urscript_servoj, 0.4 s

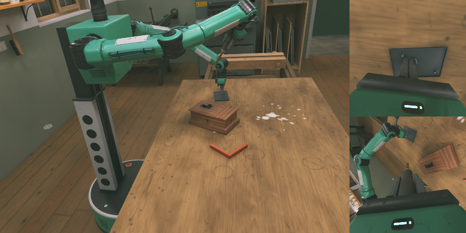R joints 93 4 -75 44 -59 100 7, 682 62 456, -40 48 -78, 50 -59 -63, 35. L joints 65 50 -94 70 -98 62 19, 627 440 15, 0 1 -100, -7 -100 -1, 2. Torso joints 716. Base. Camera 738 -1306 801, -23 85 -48, 97 21 -10
servoj([1.6273, 0.0637, -1.3162, 0.7703, -1.0340, 1.7398, 0.1308]) # right
rq_move(173) # right
servoj([1.1330, 0.8800, -1.6461, 1.2278, -1.7153, 1.0890, 0.3332]) # left
rq_move(251) # left
set_torso([0.716])
set_base([0.000, 0.000, 0.0000])

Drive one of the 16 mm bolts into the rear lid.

servoj([1.6028, 0.0782, -1.3157, 0.8094, -1.0345, 1.7136, 0.1392]) # right
rq_move(196) # right
servoj([1.1429, 0.8951, -1.6393, 1.2524, -1.7079, 1.0981, 0.3270]) # left
rq_move(255) # left
